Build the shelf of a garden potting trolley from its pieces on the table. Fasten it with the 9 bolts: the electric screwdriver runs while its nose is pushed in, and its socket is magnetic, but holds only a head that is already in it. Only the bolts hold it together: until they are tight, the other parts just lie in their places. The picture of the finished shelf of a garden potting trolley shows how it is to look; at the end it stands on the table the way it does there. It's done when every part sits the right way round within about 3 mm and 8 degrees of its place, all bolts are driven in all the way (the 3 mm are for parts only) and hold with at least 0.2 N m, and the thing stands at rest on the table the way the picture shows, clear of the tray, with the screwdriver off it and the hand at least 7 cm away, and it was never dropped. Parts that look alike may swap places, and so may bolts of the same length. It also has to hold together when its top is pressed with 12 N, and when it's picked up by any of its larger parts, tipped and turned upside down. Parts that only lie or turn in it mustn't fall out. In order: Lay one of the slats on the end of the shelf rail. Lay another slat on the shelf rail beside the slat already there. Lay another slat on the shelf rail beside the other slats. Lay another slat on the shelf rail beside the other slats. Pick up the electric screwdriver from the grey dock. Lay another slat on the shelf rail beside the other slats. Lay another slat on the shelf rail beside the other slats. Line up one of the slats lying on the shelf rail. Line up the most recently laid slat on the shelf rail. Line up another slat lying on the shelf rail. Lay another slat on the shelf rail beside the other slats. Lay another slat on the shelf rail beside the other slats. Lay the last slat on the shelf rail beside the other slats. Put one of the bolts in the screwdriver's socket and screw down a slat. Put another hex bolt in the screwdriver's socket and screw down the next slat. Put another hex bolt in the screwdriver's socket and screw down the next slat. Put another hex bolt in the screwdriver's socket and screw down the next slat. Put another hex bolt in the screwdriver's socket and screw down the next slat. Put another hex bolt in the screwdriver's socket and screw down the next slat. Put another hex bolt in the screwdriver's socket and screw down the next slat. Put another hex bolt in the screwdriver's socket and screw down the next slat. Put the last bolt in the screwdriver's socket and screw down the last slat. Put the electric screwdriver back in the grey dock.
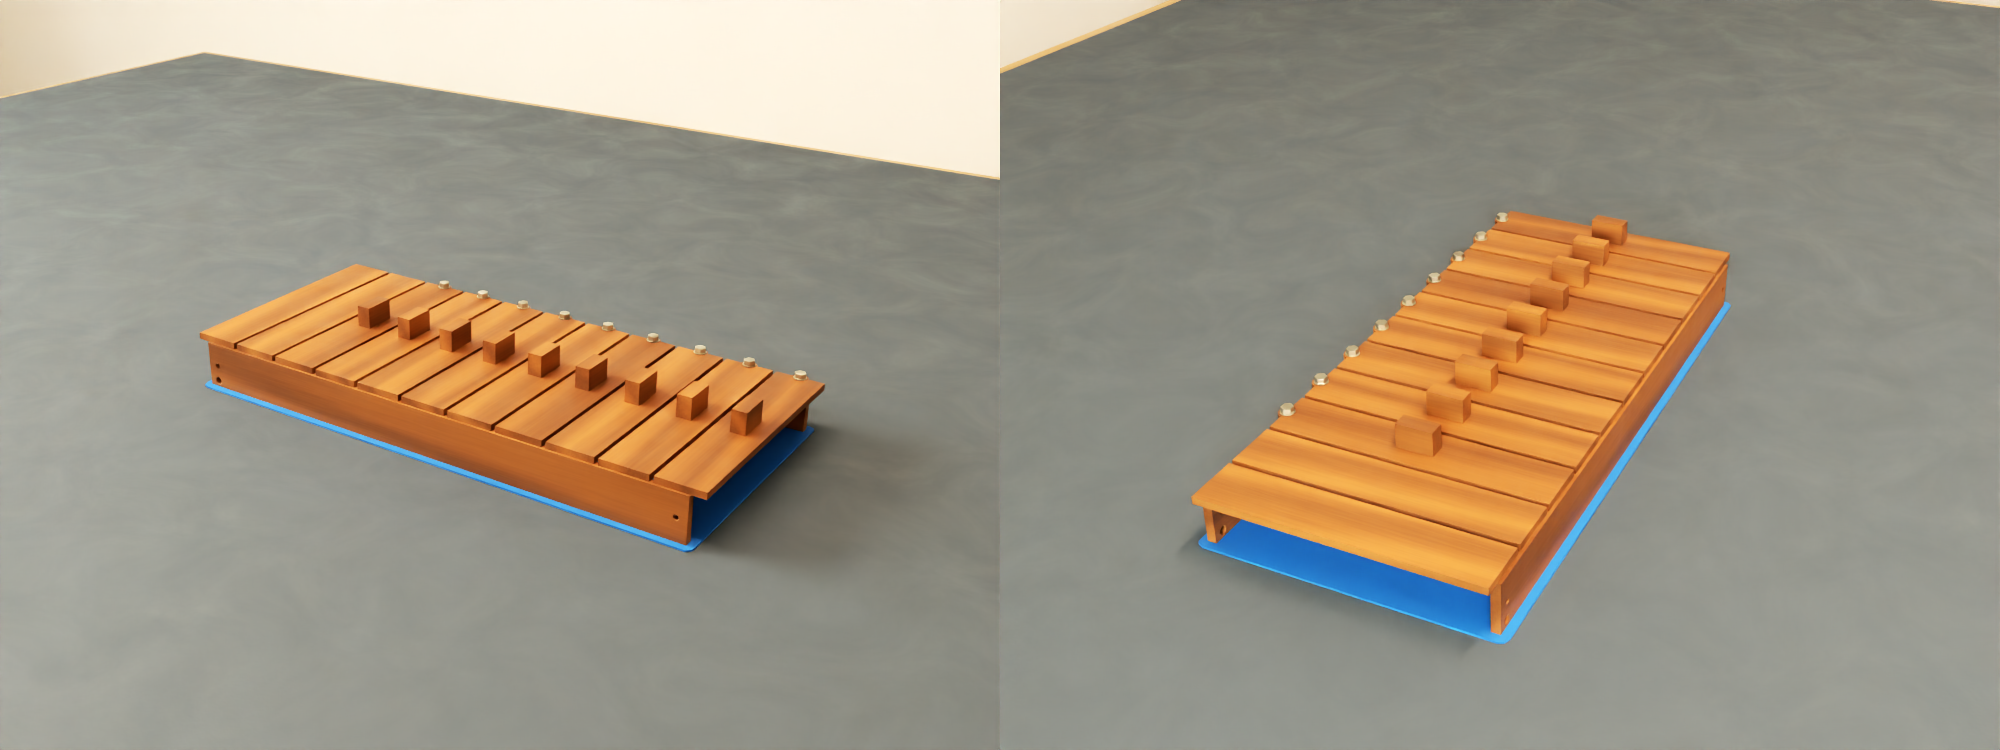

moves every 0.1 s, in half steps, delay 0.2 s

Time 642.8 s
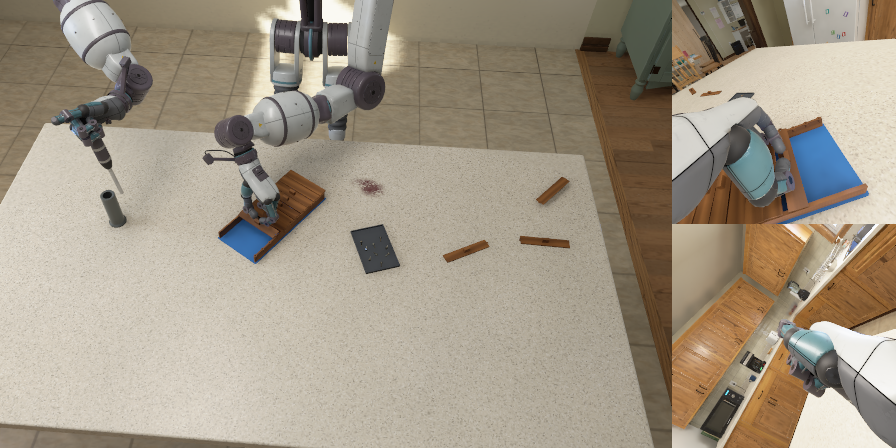C550 R357752520532500405405500468000t571623596i533557570m507545570e310698658 L446830529489597480419503558001t525456634i527426635m509445578e517795629

Lt500495498
hold
hold
hold
hold
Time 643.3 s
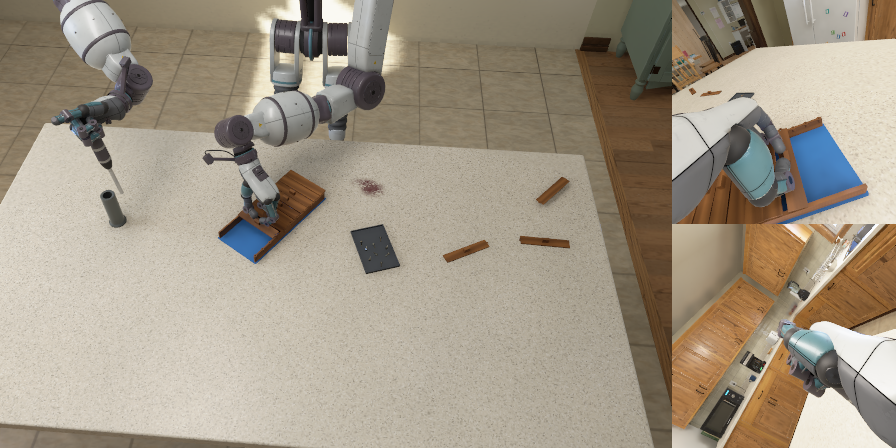C550 R357752520532500405405500468000t571623596i533557570m507545570e310698658 L446830529489597480419503558001t525456634i527426635m509445578e517795629

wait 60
Lt500495498
hold
hold
hold
hold
hold
hold
hold
hold
hold
hold
hold
hold
hold
hold
hold
hold
hold
hold
hold
hold
hold
hold
hold
hold
Lt499495498
hold
hold
hold
